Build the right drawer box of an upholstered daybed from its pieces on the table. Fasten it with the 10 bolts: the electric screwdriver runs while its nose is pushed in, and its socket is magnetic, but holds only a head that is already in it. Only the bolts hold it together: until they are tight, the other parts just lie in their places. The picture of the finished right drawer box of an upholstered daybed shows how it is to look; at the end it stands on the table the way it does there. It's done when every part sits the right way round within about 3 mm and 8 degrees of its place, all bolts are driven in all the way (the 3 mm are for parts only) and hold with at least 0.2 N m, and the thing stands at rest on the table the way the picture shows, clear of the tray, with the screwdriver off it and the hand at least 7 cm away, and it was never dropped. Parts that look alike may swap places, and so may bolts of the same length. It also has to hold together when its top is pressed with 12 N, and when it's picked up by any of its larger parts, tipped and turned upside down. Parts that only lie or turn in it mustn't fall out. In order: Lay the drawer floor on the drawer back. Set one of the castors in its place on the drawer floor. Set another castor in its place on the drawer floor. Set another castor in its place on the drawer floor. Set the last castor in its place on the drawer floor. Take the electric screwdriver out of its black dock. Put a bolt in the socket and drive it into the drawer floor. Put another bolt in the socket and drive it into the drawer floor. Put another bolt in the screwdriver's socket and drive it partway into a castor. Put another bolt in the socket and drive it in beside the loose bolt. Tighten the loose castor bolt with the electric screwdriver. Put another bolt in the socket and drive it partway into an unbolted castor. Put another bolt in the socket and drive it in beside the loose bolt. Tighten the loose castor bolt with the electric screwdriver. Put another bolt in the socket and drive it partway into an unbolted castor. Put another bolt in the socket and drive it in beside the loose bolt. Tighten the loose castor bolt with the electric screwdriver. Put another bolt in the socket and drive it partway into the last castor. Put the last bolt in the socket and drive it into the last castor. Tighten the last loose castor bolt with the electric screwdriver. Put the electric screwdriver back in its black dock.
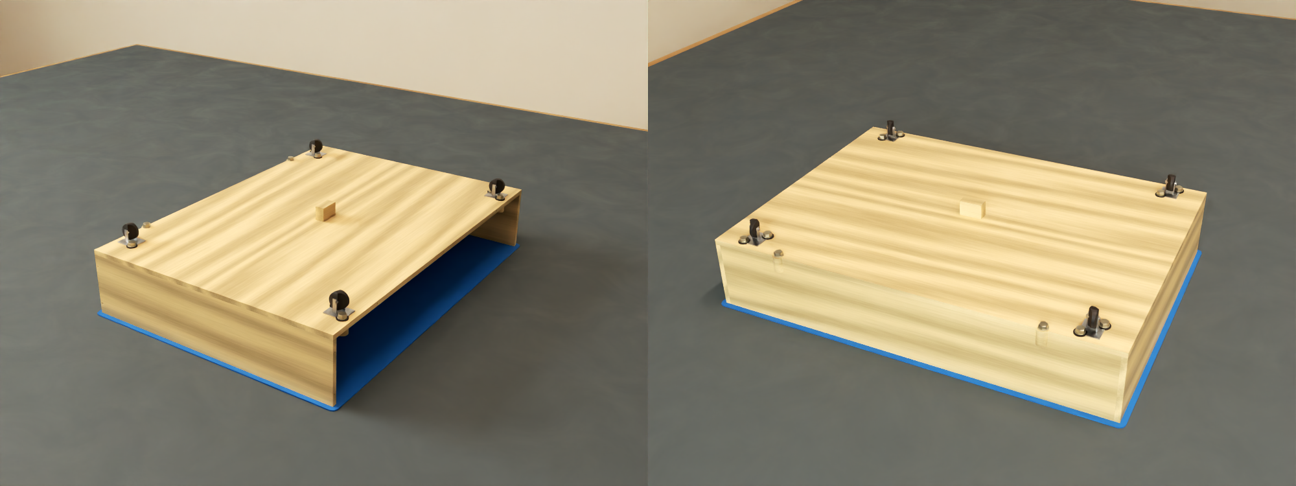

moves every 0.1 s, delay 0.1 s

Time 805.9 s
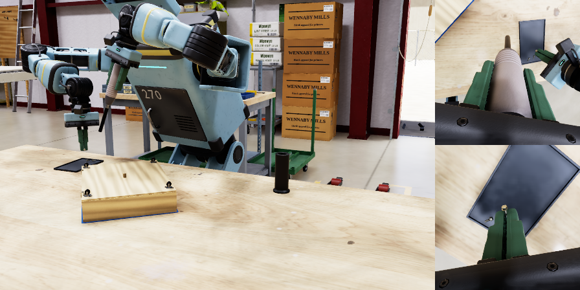C512 R383588621505599484410497457001e324511677 L418532592465594503427471562033e492501540

R513492482485494494500e498504509
R513492482484494495500
R513492482484494495500
R513492482485494494500
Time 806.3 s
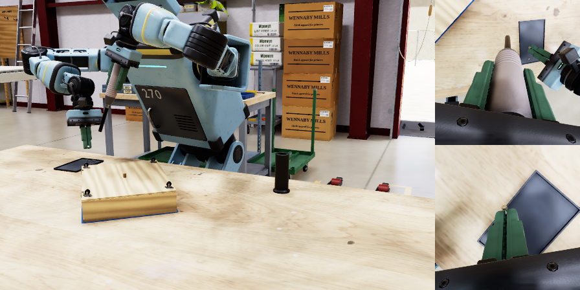C512 R389585613515592463414494450001e323513681 L418532592465594503427471562033e492501540

R513492483485494494500
R513492482484494495500
R513492482484494495500
R513492483485494494500
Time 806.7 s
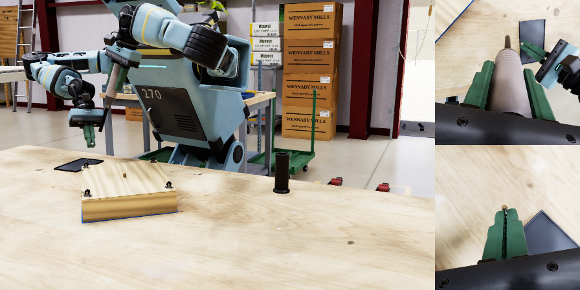C512 R394581605526579445418488444001e322518684 L418532592466594503427471562033e492501540

R513491483485494494500
R513490484484494494500
R513490484484494494500
R512491486486495495500
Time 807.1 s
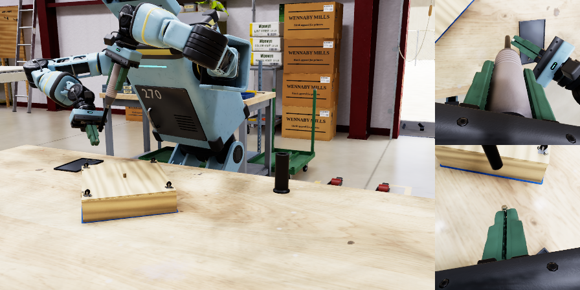C512 R400577598539561431422482440001e322526686 L418532592465594503427471562033e492501540

R509493489489496496500
R506495493492497498500
R503498497496498499500
hold
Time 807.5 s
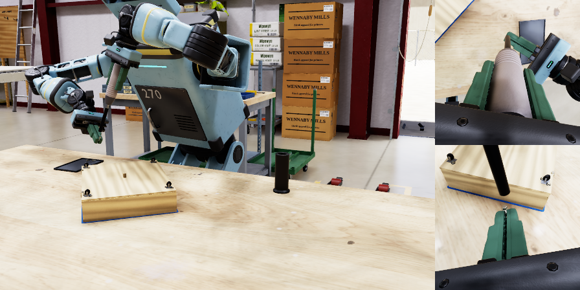C512 R404574594545549425425476439001e323532687 L418532592466594503427471562033e492501540

hold
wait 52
R500497499
R500493499
R501491499
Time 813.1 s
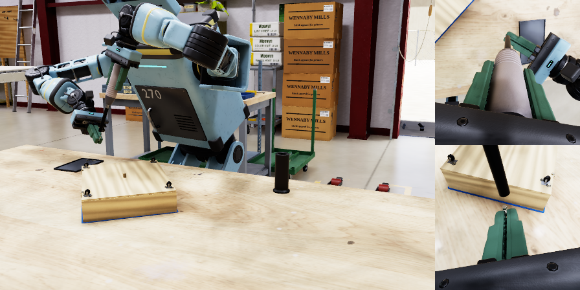C512 R404574594546548425425476439001e323532687 L418532592466594503427471562033e492501540

R501491499
R501491499
R501494500
R501497500 L500499500498504500500
